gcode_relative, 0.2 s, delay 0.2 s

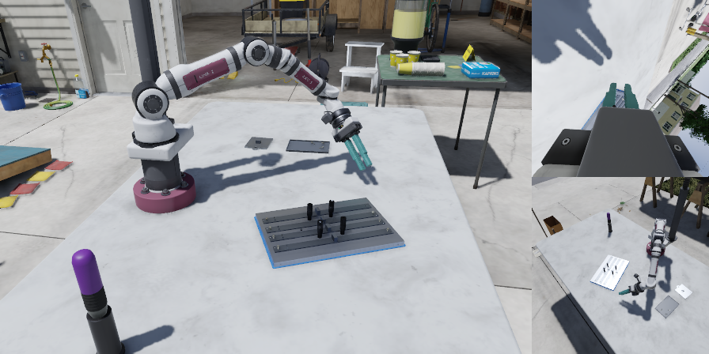R 550 159 829, 50 -57 -65, 67 -23 71, 14. Camera 501 -946 1355, -19 87 -46, 98 20 -3

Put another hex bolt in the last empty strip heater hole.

G91 G1 X-14.1 Y37.3 Z0.8 A11.1 B-1.7 C-8.8 S13.9
